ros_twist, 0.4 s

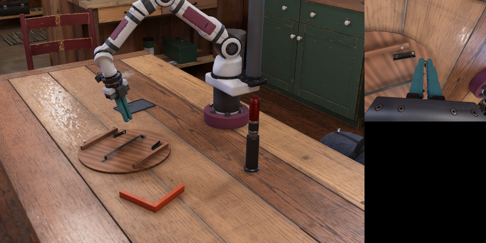R 364 -95 823, -27 4 -96, -95 -18 26, 6. Camera 964 1347 1509, -45 -79 -41, -86 50 -2

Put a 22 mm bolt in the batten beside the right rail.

twist: {linear: {x: -0.043, y: 0.154, z: 0.018}, angular: {x: -0.93, y: 0.48, z: 0.03}}
gripper: {position: 0.000}
